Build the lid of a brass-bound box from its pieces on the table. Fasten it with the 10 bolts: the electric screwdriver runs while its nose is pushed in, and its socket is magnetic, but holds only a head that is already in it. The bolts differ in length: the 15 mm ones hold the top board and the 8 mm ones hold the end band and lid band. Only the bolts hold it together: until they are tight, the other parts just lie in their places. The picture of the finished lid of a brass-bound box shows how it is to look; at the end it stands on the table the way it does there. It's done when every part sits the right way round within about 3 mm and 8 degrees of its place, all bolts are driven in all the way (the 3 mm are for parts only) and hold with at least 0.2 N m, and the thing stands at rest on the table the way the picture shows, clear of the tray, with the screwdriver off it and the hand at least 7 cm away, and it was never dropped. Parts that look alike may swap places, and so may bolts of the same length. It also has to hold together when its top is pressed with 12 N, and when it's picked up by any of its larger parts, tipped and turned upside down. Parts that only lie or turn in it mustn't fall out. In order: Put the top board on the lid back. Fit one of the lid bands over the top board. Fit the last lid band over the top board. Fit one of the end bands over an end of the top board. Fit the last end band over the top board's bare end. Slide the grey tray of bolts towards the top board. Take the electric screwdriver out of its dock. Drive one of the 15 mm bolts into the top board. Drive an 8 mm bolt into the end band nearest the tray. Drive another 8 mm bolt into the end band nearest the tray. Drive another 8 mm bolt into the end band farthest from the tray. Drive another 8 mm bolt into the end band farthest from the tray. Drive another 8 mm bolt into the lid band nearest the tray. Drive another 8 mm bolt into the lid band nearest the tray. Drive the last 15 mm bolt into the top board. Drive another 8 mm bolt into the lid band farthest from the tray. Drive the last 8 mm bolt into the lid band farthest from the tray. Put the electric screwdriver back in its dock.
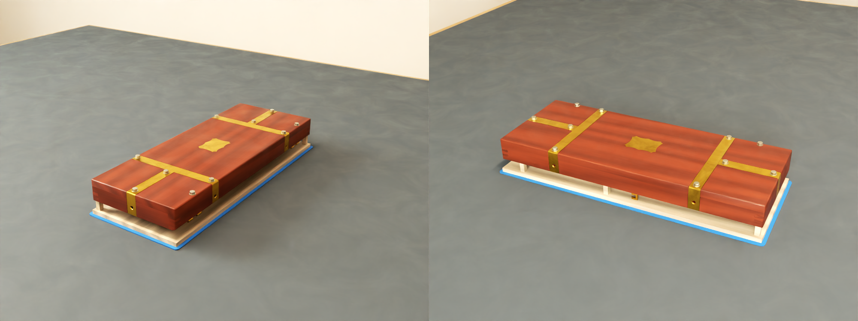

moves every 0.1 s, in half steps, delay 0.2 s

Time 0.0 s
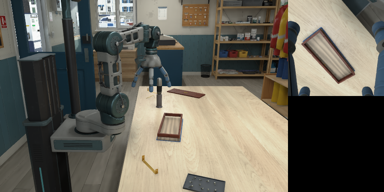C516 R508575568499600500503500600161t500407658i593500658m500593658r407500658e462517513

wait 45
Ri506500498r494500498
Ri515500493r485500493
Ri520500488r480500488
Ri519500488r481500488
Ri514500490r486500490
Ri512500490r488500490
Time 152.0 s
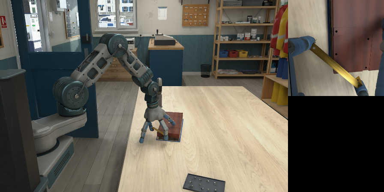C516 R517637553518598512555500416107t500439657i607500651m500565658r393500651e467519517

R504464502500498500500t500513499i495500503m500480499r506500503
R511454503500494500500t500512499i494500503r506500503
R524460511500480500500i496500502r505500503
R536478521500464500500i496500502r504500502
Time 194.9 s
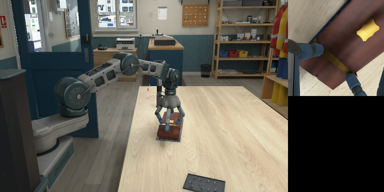C516 R534628566501600501598500479073t500453658i624500638m500545657r376500638e478540524

hold
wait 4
R497502500
R496502501
hold
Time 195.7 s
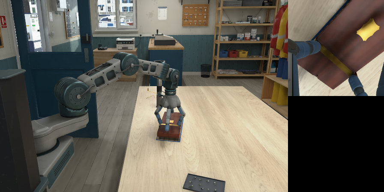C516 R533628566501600501598500479080t500451658i624500638m500549657r376500638e478540524

R497502500
hold
R501502501
R503502503
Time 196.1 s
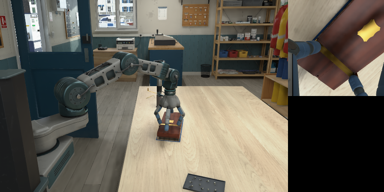C516 R533628566501600501598500479080t500451658i624500638m500549657r376500638e478540524

hold
R504502502
R506502500
R506502500
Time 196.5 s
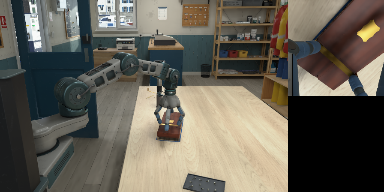C516 R533628566500600501598500479080t500450658i624500638m500549657r376500638e478541524

R504502499
R503502497t500501500m500501500
R502502496
R500502497
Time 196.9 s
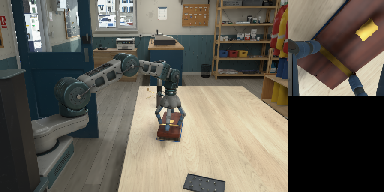C516 R534628566500600501598500479080t500450658i624500638m500549657r376500638e479541524

R499502499
R496502501
hold
hold
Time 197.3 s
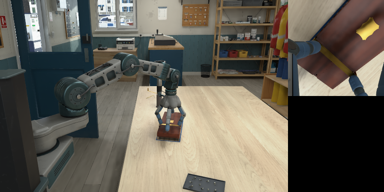C516 R534628565500600501598500479080t500451657i624500638m500550657r376500638e479540523

Rt500499500
Rm500499501
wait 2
Rt500499500m500499500
hold
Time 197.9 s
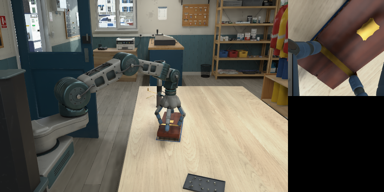C516 R534628565501600501598500479080t500451657i624500638m500550658r376500638e479540524

Rt500499500
hold
Rt500499500m500499499
hold
Rt500498500m500501499
R500494500t500484500m500513500
R499486501t500479500m500516501
R500478500t500486500m500513500
R500476500t500498500m500506500
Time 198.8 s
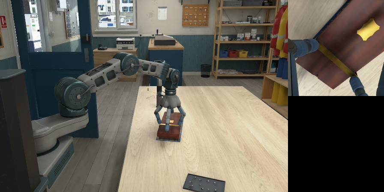C516 R533627566500600501598500479103t500437657i624500638m500558658r376500638e478540524

R501482499t500503500
hold
hold
hold
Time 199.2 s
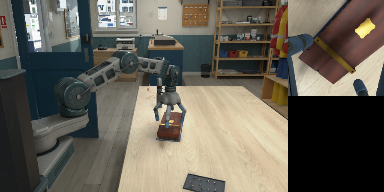C516 R534623565500600501598500479111t500435657i624500638m500564658r376500638e478538523

hold
R500498500
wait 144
R500502500t500496500m500505500
R501508499511500498500t500490500m500511500
R502514496526498495500
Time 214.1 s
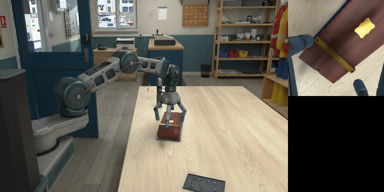C516 R534623565500600501598500479111t500435657i624500638m500564658r376500638e478538523

R499516493530498494500t500494500
R496518496526500495500
R497520500514500498500
R499520499m500501500
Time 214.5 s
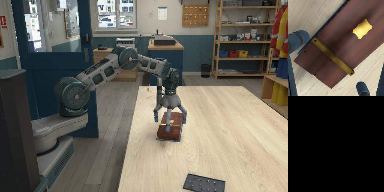C516 R534626565504599517598500479131t500425657i624500638m500574658r376500638e478531517

R500520500
R499520499
R500520500
R499518501
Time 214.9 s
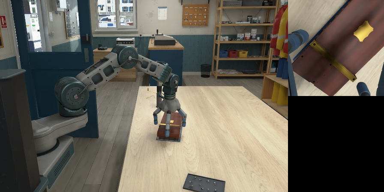C516 R534630565504598520598500480132t500425657i624500638m500575658r376500638e479532517

R499512501
hold
hold
hold
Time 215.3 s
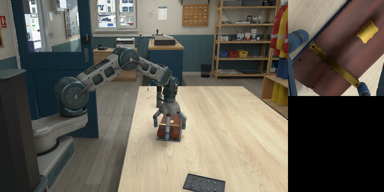C516 R533633565504598520598500479132t500425657i624500638m500575658r376500638e479534517

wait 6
Rt500506500m500495500
Rt500512500m500489500
Rt500512500m500489500
Rt500512500m500489500
Rt500501500m500499500
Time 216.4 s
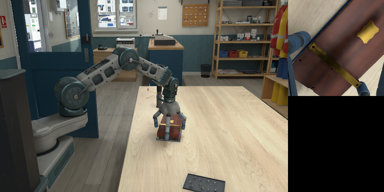C516 R533633565504598521598500480117t500433658i624500638m500569658r376500638e479533517

Rt500504500i498500502m500493500r502500502
Ri495500504r505500504
Rt500505500i494500506r506500506
Ri493500506r507500505
Ri493500505r507500505
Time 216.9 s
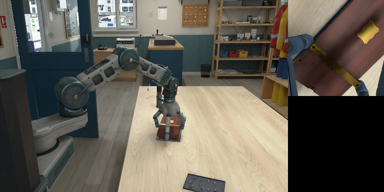C516 R533633565504598520598500480114t500434657i621500641m500567657r379500641e479533517

Ri496500503r506500504
Ri497500502r507500505
Ri496500503r506500504
Rr505500503
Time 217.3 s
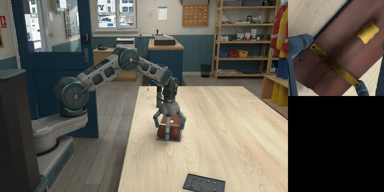C516 R533633565504598521598500480114t500435657i614500647m500567657r387500647e479534517

Ri497500502
hold
hold
Ri499500500
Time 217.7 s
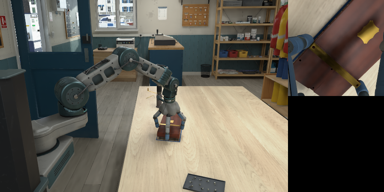C516 R533633565504598521598500480114t500435657i609500650m500567657r393500651e479533517

Ri499500501
Ri498500501
Ri498500501
Ri500500499
R499502499i499500500
hold
R500504497
R499504496
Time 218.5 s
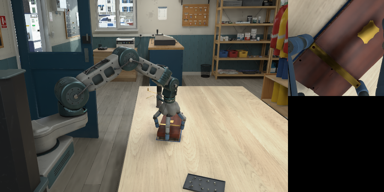C516 R533633565504598521598500480114t500435657i607500650m500567657r393500651e479533517

hold
R497502500t500505500m500492500
Rt500505500
R500502503m500492500
R500502503
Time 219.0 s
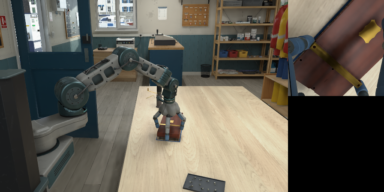C516 R533634565505598521598500479109t500438657i607500651m500565657r393500651e479533517

hold
R501502501
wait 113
R499504501
hold
R497502503
hold
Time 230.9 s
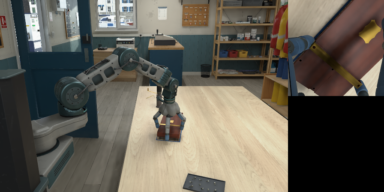C516 R533634565505598521598500479109t500438657i607500651m500565657r393500651e479534517

hold
R499504501
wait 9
R497502500
hold
R497504500
hold
hold
hold
hold
R497504503
hold
R498504504
hold
R498502504
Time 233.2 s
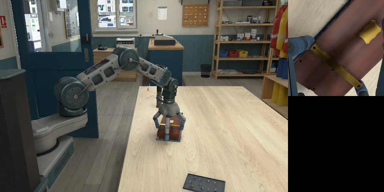C516 R533634565505598521598500479109t500438657i607500651m500566657r393500651e479534517

R498502504
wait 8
R498502504
hold
hold
R500502503
hold
R503504503
R501502501
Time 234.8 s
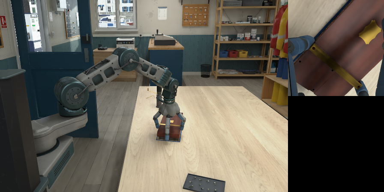C516 R533635565505598520598500479109t500438657i607500651m500565657r393500651e479534517

hold
R500502500
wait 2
R500504500
hold
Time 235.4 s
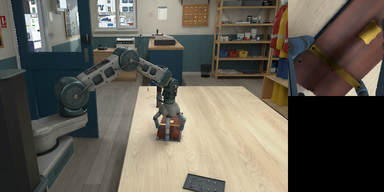C516 R533635565504598521598500480109t500437657i607500651m500565657r393500651e479534517

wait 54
R499502499t500507500i498500502m500488500r502500501
Rt500508500i496500503m500487500r505500503
R497502500i494500504m500486500r506500503
R496502501r506500503
R494502500r505500503
R494502500
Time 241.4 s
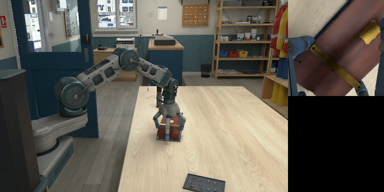C516 R533635565505598521598500479108t500438657i602500654m500565657r398500653e479534517

R494502500
Rt500507500
Rr501500500
hold
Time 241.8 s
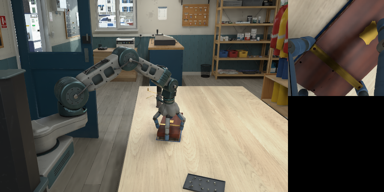C516 R533634565505598521598499479108t500439657i601500655m500566657r402500656e479533517

hold
hold
hold
hold
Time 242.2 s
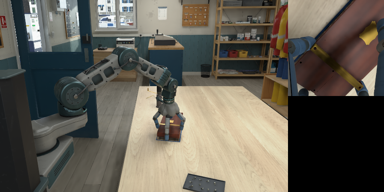C516 R533635565505598521598499479107t500441658i600500655m500566657r403500656e479533517

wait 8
R496502498
R496504496
R496504496
hold
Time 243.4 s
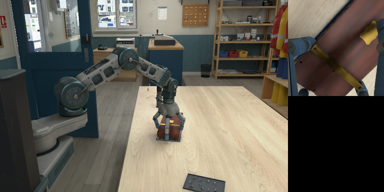C516 R533635565505598521598499479107t500441658i600500655m500566657r403500656e479533517

hold
R494504497
R496504498
R497502503
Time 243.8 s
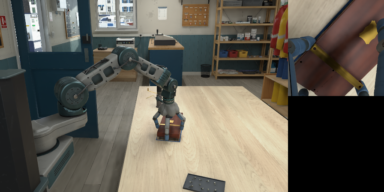C516 R532634565506598521598499479107t500441658i600500655m500566657r403500656e478533517

R497502503
R497502503501500501500
R498502504
Rt500507499
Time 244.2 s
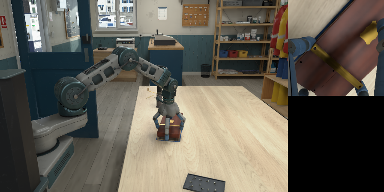C516 R533634565505598521598499479107t500440658i600500655m500566657r403500656e479533517

R498502504
R497502503
hold
R497502497
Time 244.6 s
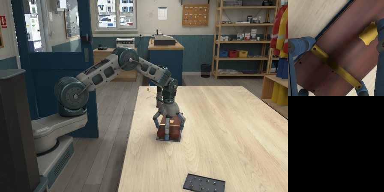C516 R533635566505598521598500479106t500441657i600500655m500566657r403500656e479534517

hold
R497502497
hold
hold
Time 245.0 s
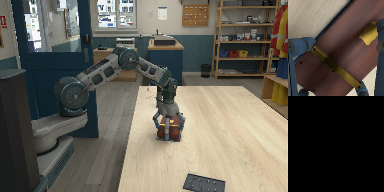C516 R532635566505598521598500479107t500441657i600500655m500566657r403500656e479533517

hold
hold
R497502500
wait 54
R499502499
R499504499
R499504499
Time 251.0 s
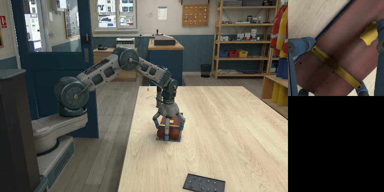C516 R532635566505598521598500479107t500441657i600500655m500567657r403500656e479534517

R501504499
R504504499
R504504499
hold
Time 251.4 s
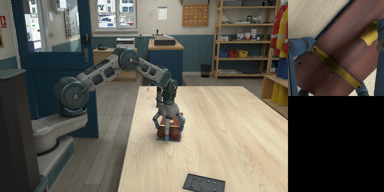C516 R533636565504598521598500479106t500441657i600500655m500566658r403500656e479534517

hold
hold
hold
hold
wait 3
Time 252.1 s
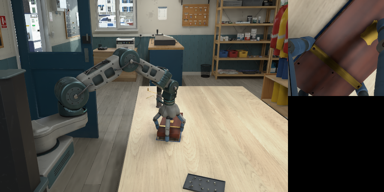C516 R533636565504598521598500479108t500439657i600500655m500565658r403500656e479535517

hold
Rt500505500m500490500
Rt500501500m500497500
Rt500499500m500501500
Rt500497500m500504500
Rt500494500i502500499m500506500r498500499
Rt500487500i512500492m500510500r487500493
Rt500491500i514500491m500506500r482500489
R500500500t500496500i514500490m500501500
Ri512500491r488500492
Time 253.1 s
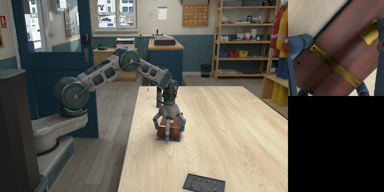C516 R533636565504598521598500479126t500429657i607500651m500573658r396500652e480535517

Ri510500492r492500494
Rr492500494
Ri504500497
Rr497500497
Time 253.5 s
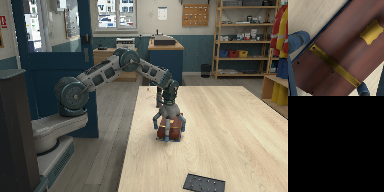C516 R533636565504598521598500479127t500427657i621500641m500573658r380500642e480535517

hold
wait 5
R500498500
R500488500
R500476500
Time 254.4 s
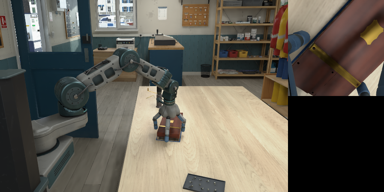C516 R533636565504598521598500479127t500427657i624500638m500573658r376500639e480535517

R500468500497500500500
R500464500493500501500
R501464504486500502500
R504464504477500505500
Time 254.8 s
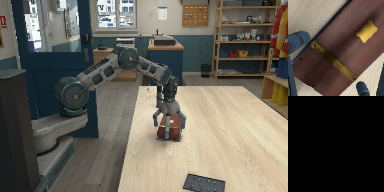C516 R533630565504598519598500479127t500427657i624500638m500573658r376500639e478532517

R504468504476500506500
R504472504477500505500
R501484504484500504500
hold
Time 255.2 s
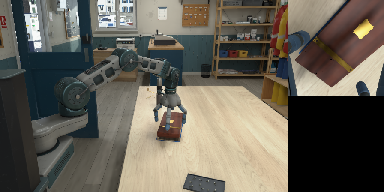C516 R534623565501600503598500480127t500427657i624500638m500573658r376500638e478537522

hold
hold
R500500500
hold
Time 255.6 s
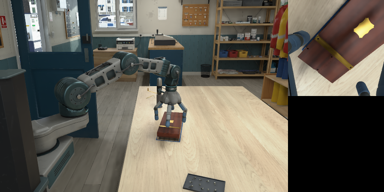C516 R534623566500600500598500479127t500427657i624500638m500573658r376500638e478539523

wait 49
R499504499t500510501m500491500
R497514500t500513501m500489500
R496522498t500512500m500489500
R496528498t500511500m500489500
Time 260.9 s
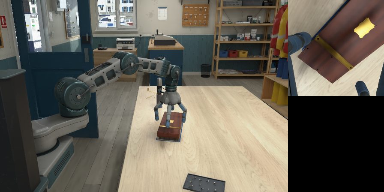C516 R534624566500600500598500480112t500436658i624500638m500566658r376500638e478540523

R499526499t500511500m500489500
R499518499t500505500m500489500
R501512499t500504500m500495500
R500510500t500502499
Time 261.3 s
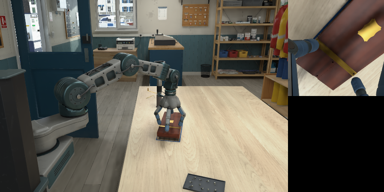C516 R533629565500600500598500480087t500448658i624500638m500554658r376500638e479541524

R500508500t500509498i499500501m500490498r501500501
R500504500t500514497i495500504m500480496r505500504
Rt500499501i499500500m500499500r501500500
Ri502500498r498500498
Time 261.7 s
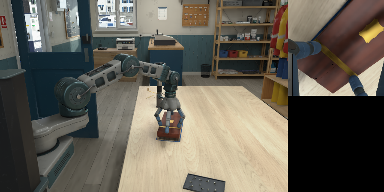C516 R533631565500600500598500480067t500457656i622500640m500543656r378500640e479542524

Rm500510502
Rt500497500
Rm500502500
hold
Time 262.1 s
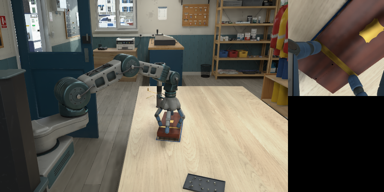C516 R533631565500600500598500480080t500451658i624500638m500549658r376500638e479542524

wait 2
R500502500
R500504500
R500504500
R500504500
hold
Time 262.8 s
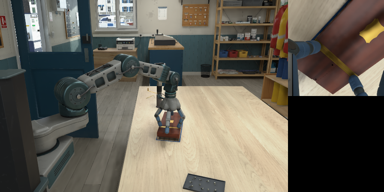C516 R533631565500600500598500480080t500450658i624500638m500549657r376500638e479542524

R499504499
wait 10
R500502500t500492500m500508500
R500494500t500482500m500519500
R501484499t500480500m500521500
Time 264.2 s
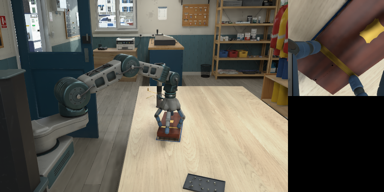C516 R533632565500600500598500480082t500449657i624500638m500550657r376500638e479542524

R500472497t500491500m500510500
R499466499t500501500m500501500
R497468500m500497500
R499474501
